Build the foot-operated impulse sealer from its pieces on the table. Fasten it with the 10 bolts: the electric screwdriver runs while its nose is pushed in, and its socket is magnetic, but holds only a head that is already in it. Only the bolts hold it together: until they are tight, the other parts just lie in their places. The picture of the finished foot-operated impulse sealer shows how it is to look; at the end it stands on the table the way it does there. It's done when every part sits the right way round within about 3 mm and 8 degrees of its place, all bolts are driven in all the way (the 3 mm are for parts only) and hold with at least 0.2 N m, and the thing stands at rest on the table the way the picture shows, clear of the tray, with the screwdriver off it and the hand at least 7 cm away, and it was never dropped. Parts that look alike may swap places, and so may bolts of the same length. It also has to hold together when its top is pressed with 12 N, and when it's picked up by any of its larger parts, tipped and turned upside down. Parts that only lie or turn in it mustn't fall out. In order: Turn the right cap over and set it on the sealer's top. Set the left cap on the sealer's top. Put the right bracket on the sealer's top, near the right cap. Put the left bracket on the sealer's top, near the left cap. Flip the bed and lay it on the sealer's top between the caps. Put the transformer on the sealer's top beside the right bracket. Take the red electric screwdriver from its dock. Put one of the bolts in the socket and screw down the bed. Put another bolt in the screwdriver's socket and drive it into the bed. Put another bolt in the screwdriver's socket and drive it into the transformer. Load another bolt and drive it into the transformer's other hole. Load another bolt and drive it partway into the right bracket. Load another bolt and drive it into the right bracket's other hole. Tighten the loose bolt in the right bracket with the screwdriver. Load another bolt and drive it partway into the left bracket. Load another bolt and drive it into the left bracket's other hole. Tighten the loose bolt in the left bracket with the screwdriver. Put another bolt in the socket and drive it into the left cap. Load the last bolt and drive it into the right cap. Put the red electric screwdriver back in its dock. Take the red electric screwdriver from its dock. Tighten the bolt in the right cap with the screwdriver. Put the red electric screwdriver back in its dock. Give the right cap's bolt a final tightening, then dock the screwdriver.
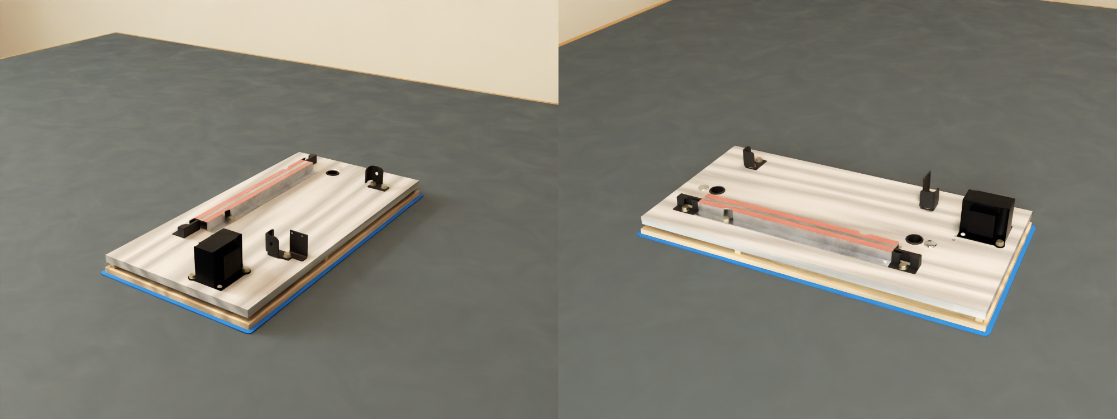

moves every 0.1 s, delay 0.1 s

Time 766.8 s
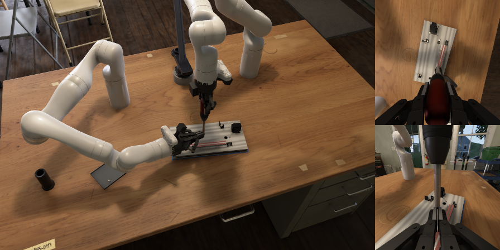C551 R514755448584521551552497415002e375707420 L513720447504600500533499406032e506639528

L501499500
hold
hold
hold
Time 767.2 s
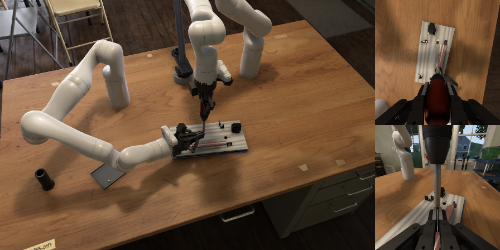C551 R514755448584520551552497415002e375707420 L513720447504600500529499404032e506639528

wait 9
R500500500500500500514
R500501500500500500505
hold
hold
hold
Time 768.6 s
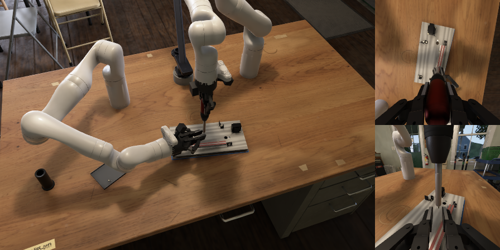C551 R514756448584521551552497415019e375708420 L514720447505600500529498404032e506639528

R500499500
L500500500500500501500
hold
hold
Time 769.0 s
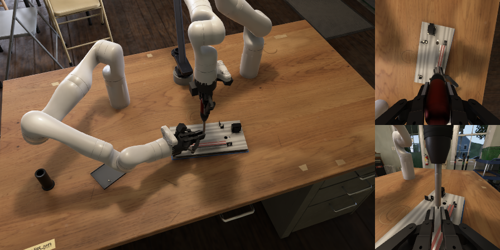C551 R514755448584520551552497415011e375707420 L513721447505600500529498404032e506639528

hold
R498500499 L499498499
R494501497 L499496499
R489502493 L499494499500502500500
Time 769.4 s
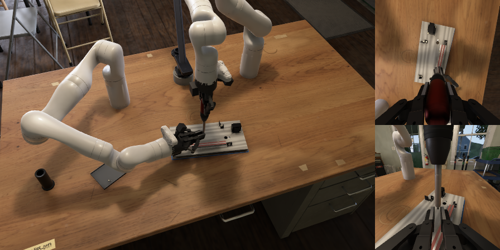C551 R513755448584520551553497415011e375707420 L513720447504600500529499404032e506638528

R484502490501500501500 L497493499500505500500
R481501487502501503500 L494491498500509500500
R480500487504501506500 L489492497500513500500
R480500487506502508500 L486494495500515500500
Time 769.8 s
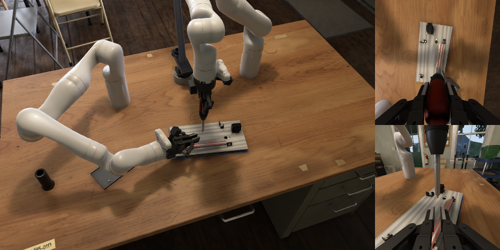C551 R507756444584521550552499414011e370706422 L512718447504600500522499402032e507638527

R483500489508504511500 L483500495500517500500
R485500492510505513500 L483505495500518500500
R487499494511505514500 L483508494499518501500
R487499493510505515500 L483509494499518501500e496507496
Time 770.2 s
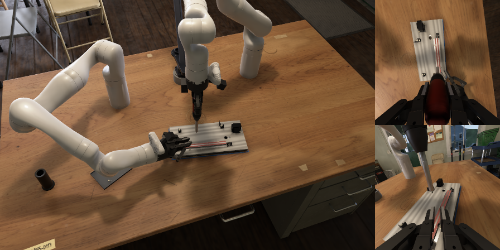C551 R499756439583528549546517413011e368695424 L504718445504600499497499400032e508638526

R488499493510506515500 L483510494500519500500
R487499493510506514500 L483511494500519500500
R486500494510507514500 L484511494499518500500
R487500494510507514500 L485511495499518501500
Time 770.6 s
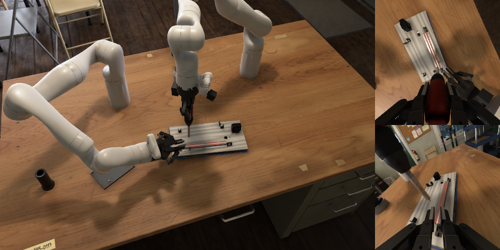C551 R493756437580538547532539414011e370681426 L497722444504600498469499405032e506641523

R487500495510507514500 L484513496500518501500
R487501494510508514500 L486513495500518500500
R487500493509509514500 L488513496500516500500
R487500494509509514500 L491511497499514500500
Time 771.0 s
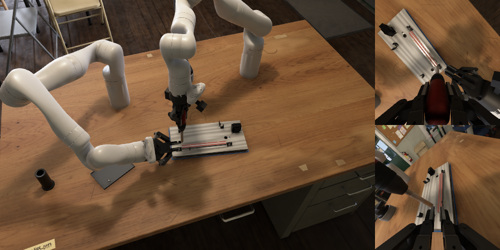C551 R487756434576547545512557419011e374669428 L490728442503600497445499416032e505644521

R487499494509509513500 L495508498499510500500
R486500494509509513500 L497505499500506500500
R486500494509509513500 L498501499500503500500
R487501494509510513500
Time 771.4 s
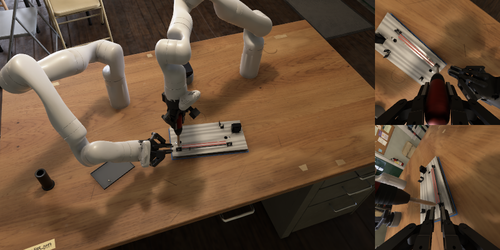C551 R481757432572555542489568428011e378658431 L487732442502600496432499426032e505645520

R487501494508510513500
R486499495508510513500
R486499495508511513500
R487500495508512513500
